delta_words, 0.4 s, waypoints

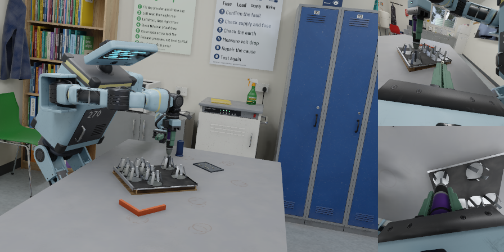R -41 488 1981, 1 100 0, 44 0 -90, 33. L -114 525 2194, -24 0 -97, -97 0 24, 2. Base. Camera 649, 2 20 98, 99 -11 0

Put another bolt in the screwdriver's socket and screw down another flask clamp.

R up 19 close 33 L left 11 down 1 near 51 close 1
